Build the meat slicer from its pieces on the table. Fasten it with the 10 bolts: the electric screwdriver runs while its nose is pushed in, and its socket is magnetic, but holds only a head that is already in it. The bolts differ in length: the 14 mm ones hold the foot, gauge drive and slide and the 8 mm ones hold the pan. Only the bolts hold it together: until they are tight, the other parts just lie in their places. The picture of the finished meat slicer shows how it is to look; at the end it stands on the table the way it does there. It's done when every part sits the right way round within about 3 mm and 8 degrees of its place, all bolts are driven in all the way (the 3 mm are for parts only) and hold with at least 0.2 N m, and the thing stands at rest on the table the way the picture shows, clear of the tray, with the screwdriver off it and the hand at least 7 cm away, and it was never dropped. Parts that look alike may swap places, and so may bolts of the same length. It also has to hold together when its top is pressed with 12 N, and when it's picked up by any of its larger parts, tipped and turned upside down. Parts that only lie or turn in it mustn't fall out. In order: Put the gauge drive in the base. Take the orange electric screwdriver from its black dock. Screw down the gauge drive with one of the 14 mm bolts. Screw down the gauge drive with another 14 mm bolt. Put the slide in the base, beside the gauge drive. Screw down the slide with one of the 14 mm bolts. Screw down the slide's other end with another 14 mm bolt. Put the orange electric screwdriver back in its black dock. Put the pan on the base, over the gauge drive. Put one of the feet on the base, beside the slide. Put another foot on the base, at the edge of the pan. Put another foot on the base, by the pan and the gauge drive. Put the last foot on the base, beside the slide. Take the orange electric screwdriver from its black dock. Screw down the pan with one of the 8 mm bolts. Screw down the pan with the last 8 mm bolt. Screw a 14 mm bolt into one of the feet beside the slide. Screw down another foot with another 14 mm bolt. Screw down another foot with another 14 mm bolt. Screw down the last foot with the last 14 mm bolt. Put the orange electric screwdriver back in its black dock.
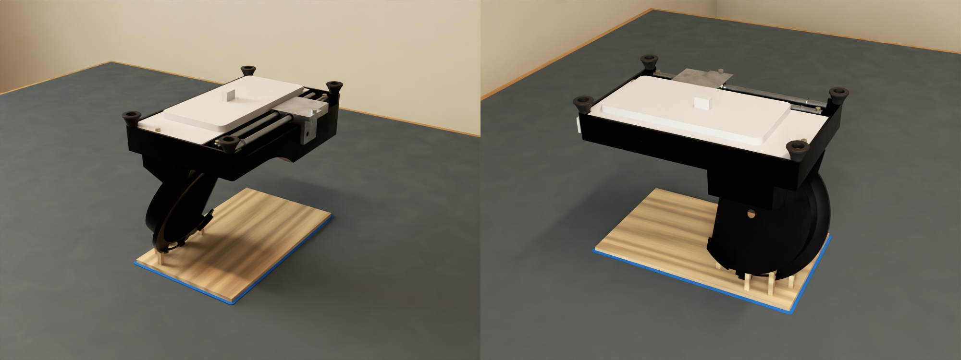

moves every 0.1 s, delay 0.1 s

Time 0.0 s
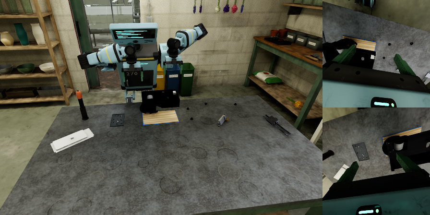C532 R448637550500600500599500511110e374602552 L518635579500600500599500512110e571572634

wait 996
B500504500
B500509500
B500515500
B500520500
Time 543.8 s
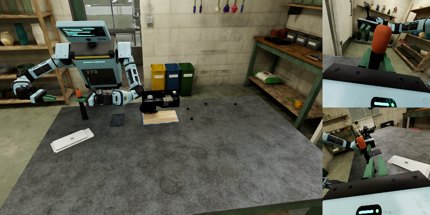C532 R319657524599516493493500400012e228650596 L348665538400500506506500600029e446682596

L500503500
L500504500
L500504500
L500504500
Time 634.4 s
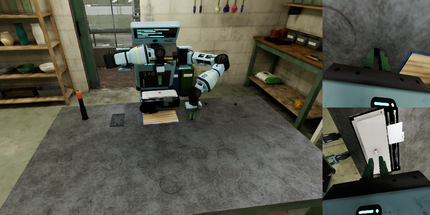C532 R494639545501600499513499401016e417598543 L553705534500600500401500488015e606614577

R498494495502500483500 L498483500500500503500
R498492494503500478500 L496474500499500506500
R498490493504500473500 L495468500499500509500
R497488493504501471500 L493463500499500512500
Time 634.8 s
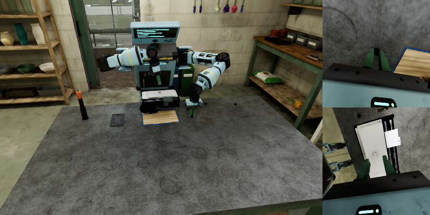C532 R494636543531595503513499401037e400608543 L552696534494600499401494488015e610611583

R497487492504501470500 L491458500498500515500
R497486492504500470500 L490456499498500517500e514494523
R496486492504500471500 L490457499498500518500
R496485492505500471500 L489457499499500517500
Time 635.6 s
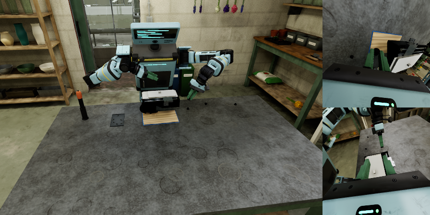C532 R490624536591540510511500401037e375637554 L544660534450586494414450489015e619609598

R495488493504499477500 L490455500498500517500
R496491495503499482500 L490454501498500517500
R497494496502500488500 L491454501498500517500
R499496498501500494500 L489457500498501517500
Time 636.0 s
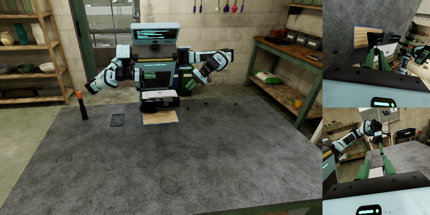C532 R487618533599506511511500401037e373652559 L540640533430571491430429491015e621609602

L484462499498501517500
R500500500500500499500 L476470499498500518500e500501498
L468480500498500518500
L461488501498500518500
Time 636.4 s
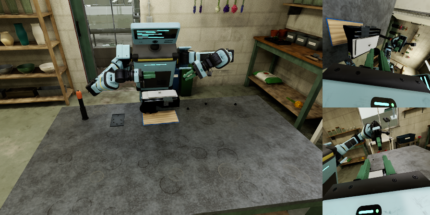C532 R487617532599500511511501401037e374655561 L533623533414550490451413494014e621610602

L456495500498500518500
L454495499498500518500
L454495498498499518500
L457495498498499517500
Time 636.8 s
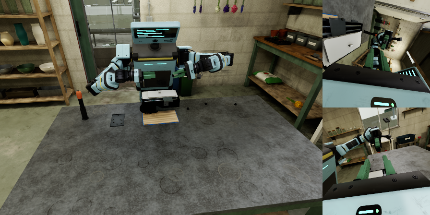C532 R487617532599500511511500401037e374655561 L514619534404524490476403496014e619615595

L461496500498500515500
L471498501499500511500
L481499501499500508500
L490499501499500505500
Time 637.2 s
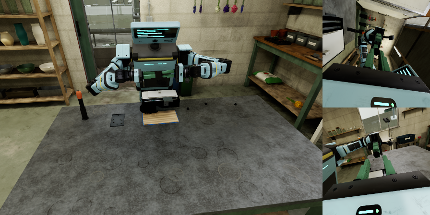C532 R487617532599500511511500401037e374654561 L497617533401503489497400498014e613624586

hold
hold
hold
hold
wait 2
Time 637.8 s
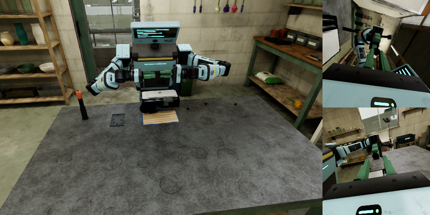C532 R487617533599500511511500401037e374654561 L495617534401498489502400499014e612627584

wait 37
R502500500
R504499501500500501500
R508499502500501502500
R512499503
R512499503500501501500
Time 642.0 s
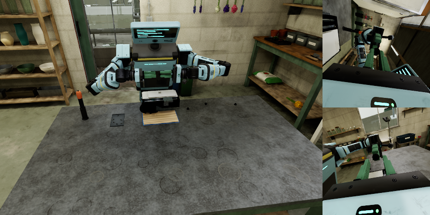C532 R488617533599501511511501401037e375653560 L495617534401498489502400499014e612627584

R510500501
R508501501
R505501500
R503500500
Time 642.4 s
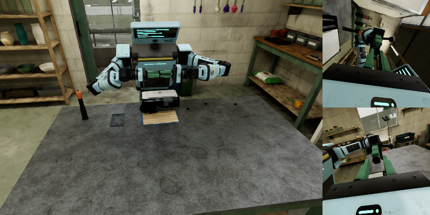C532 R493617534599502510510501400037e377652558 L495617534401498489502400499014e612627584

R501500500
hold
hold
hold
R500500500501500500494
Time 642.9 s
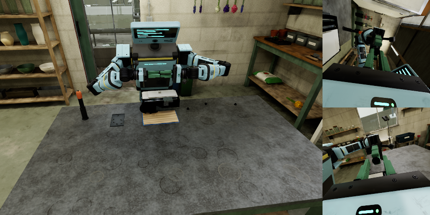C532 R494617534599502510510501400037e377652557 L495617534401498489502400499014e612627584

hold
R500500500500500500494
hold
R500500500500500500494
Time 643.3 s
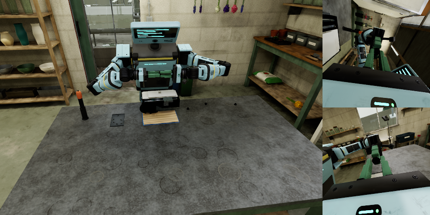C532 R494617534599502510510501400025e377652557 L495617534401498489502400499014e612627584

hold
R500500500500500500494
hold
R500500500500500500494
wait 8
L499500499500500500515
L499500500500500500507
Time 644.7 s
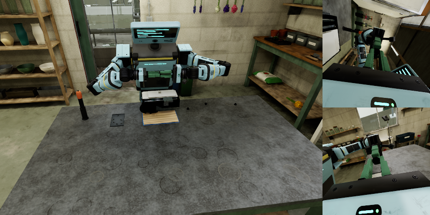C532 R494617534599502510510501400022e377652557 L495617534401498489502400499014e612627584

L500501500500500500509
L502501500
L504500500e503497503
L508500501
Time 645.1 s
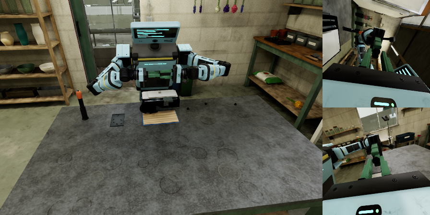C532 R494617534599502510510501400022e377652557 L495617534401498489502400499027e612627584

L510500502
L510500502
L507500501
hold
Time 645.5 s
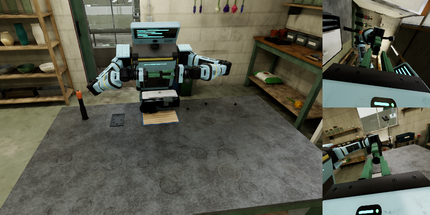C532 R494617534599502510510501400022e377652557 L499618534401498489502400499027e614627587

hold
hold
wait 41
R499501500500500502500
R498504499499500505500
